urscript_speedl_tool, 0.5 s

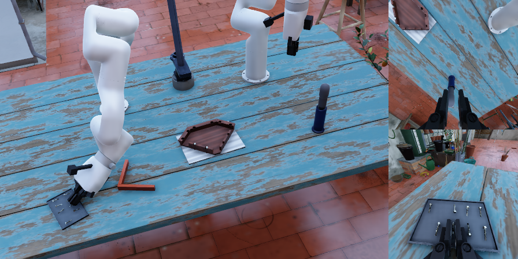R -486 1084 896, -65 51 -56, -65 0 76, 6. L 289 775 1269, 0 100 0, 43 0 90, 17. Camera 1113, -5 67 74, 100 7 0

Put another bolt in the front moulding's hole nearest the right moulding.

speedl(in_tool([0.029, -0.001, -0.026, 0.01, -0.01, -0.01]), a=5) # right
rq_move(255) # right
speedl(in_tool([0.000, 0.000, 0.000, 0.00, 0.00, 0.00]), a=5) # left
rq_move(205) # left
